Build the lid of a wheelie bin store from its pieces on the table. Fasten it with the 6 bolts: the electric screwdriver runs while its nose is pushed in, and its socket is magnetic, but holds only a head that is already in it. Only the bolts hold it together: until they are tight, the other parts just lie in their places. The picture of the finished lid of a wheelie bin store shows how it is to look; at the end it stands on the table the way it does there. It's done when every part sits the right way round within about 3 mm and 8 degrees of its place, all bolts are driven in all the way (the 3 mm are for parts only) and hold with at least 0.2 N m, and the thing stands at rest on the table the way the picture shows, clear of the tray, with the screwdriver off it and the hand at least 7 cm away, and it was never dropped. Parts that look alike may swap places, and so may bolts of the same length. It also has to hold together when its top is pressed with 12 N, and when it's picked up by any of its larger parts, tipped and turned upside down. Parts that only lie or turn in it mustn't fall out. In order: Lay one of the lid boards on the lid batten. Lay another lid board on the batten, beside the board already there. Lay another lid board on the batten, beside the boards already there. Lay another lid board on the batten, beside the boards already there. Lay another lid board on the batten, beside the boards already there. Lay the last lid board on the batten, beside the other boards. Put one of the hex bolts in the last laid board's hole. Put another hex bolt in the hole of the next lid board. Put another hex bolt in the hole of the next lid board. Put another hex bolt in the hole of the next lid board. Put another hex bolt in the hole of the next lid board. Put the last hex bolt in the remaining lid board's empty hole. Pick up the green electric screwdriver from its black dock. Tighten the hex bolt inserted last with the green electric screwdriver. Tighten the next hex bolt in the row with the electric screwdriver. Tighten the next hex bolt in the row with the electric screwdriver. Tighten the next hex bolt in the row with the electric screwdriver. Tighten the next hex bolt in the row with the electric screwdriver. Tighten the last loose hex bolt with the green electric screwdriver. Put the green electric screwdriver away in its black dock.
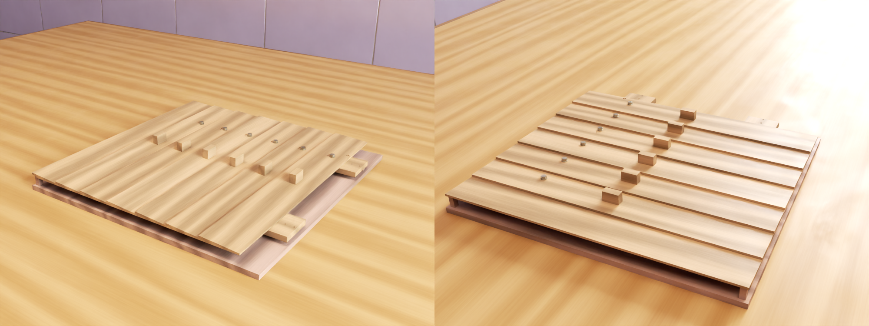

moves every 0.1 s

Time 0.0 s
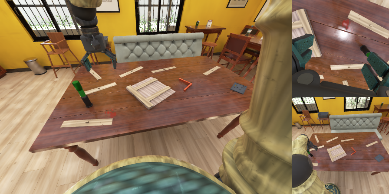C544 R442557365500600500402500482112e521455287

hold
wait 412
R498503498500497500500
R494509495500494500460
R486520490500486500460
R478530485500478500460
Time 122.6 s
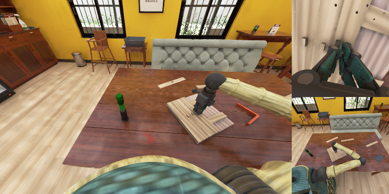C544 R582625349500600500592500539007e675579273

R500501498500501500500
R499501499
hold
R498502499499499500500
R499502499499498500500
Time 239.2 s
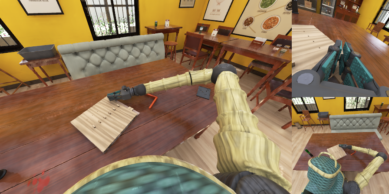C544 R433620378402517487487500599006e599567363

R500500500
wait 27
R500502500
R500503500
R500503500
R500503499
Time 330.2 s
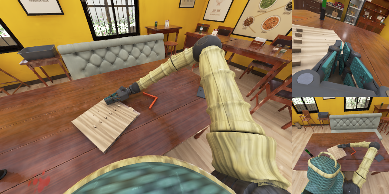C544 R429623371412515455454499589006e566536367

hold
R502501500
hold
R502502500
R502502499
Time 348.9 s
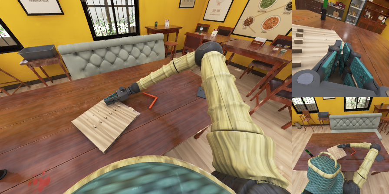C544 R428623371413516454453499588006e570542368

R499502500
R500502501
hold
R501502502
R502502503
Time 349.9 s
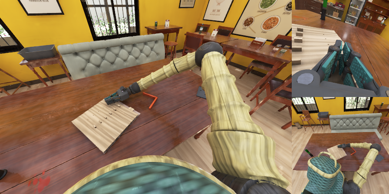C544 R429623372413515454453499588006e571543368

R502502500
hold
R502502499
R502502499
R502502498
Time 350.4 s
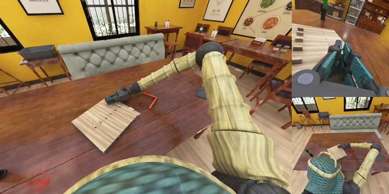C544 R430623372413515454453499588006e572543368

R502502497
hold
R501502497
R501502497
R501502497
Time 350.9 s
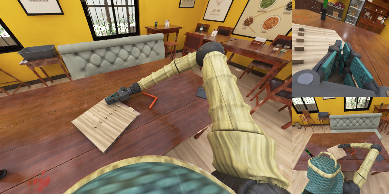C544 R430623371412515454453499588006e573542367

R500502496
hold
R499502497
R498502497
hold
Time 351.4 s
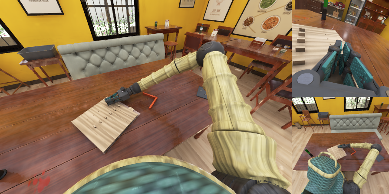C544 R430623370413516454453499588006e572542367

R498502496
R497502497
R496502497
hold
R497502499
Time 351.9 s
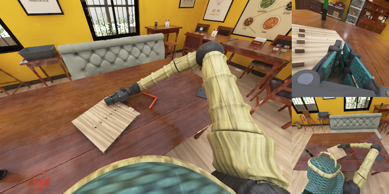C544 R429623370413516454453499588006e572542367

hold
R497501499
R497502500
R497502500
R496502501
R496501501
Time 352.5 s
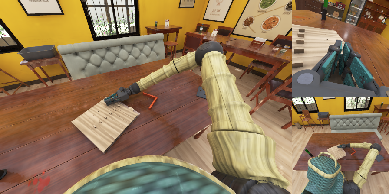C544 R429623370413516454453500588006e571542368

R497502501
R498502500
hold
R499501501
R499502501
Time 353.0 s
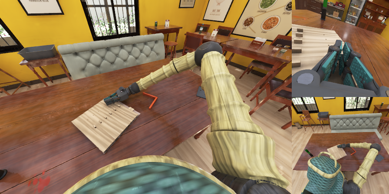C544 R428623371413516454453499588006e571542368

R500502501
R500502501
R501502502
R502502503
hold
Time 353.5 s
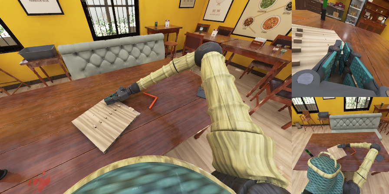C544 R428623371413515454453499588006e571543368

R502502502
R503502502
hold
R502502501
R502502500
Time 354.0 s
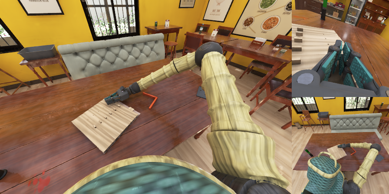C544 R429623372413515454453499588006e571543368

hold
R502502499
R502502499
R501502499500500499500
R500502500
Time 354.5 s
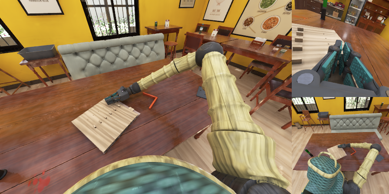C544 R429623372412515454453499588006e572543368

R499502500500501499500
hold
hold
R501502499
R501502498
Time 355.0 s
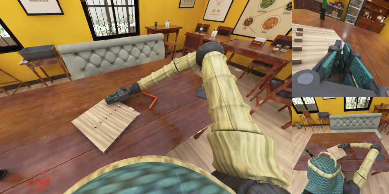C544 R430623372412516455454499589006e572542368

R501502497
R501502496
R501502496
R501502496
R500502496
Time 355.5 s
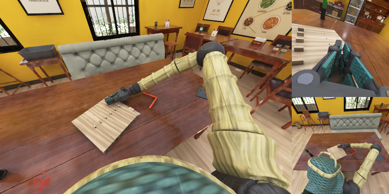C544 R430623371412516455454499589006e573542367

R499502497
R498502498
R497502498
R497502499
R496502500
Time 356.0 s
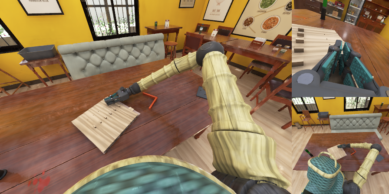C544 R429623370412516455454499589006e572542367

R497502501500501500500
R498502501500503500500
R499502501500502500500
R500502501500498500500
R501502501500496500500
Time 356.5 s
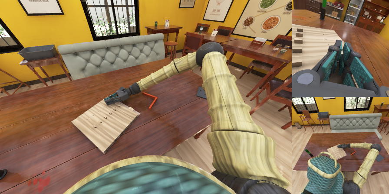C544 R429623371412515455455500589006e572543368

hold
R500501501501502499500
R501502501501504499500
hold
R502502500500499500500
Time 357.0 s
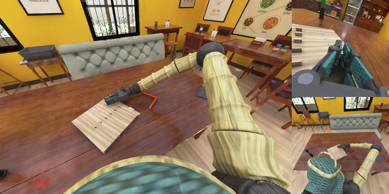C544 R429623371411516457456499590006e573543368

R502502500500497500500
R502502500500497499500
R501501500500500499500
R501502499500503499500
R500502499500503499500
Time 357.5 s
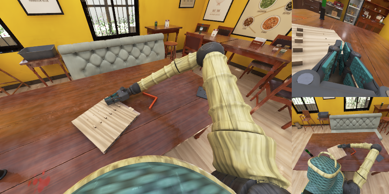C544 R429623371411516456456499590006e573543367

R500502499500500499500
R500502498500497500500
R499502498500497500500
R498502499
R497501499500502499500
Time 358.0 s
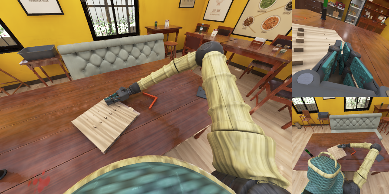C544 R429623371413516454453499588006e571542368

R497502499500504500500
R498502499500502500500
R499502500499498500500
R500502501500496500500
R500501501500498500500
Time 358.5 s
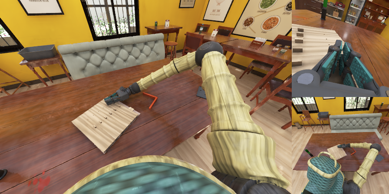C544 R429623371413516454453499588006e571542368

R500501501500502500500
R501502500500504500500
R502502500
R503502500500499499500
R502501499500496499500
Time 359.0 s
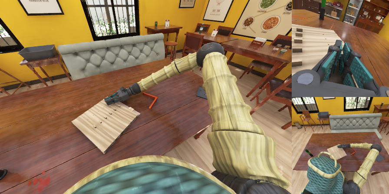C544 R429623371412515455455499589006e573543368

R502502499
R501502499500500499500
R500501498500503499500
R500502498
R500502498500500500500
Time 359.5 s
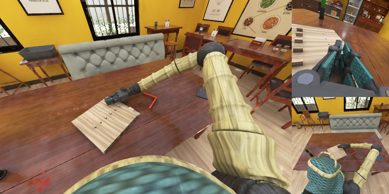C544 R429623371411516456456499590006e573543367

R498502498500497500500
hold
R497501498
R497501499500501500500
hold
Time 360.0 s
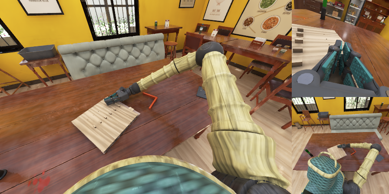C544 R429623370412516455454499589006e572542368

hold
hold
hold
hold
hold
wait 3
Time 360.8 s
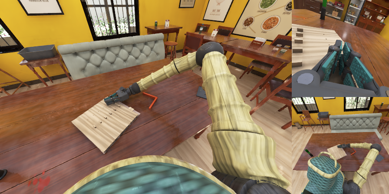C544 R429623370412516455454499589006e572543368

hold
hold
hold
hold
hold
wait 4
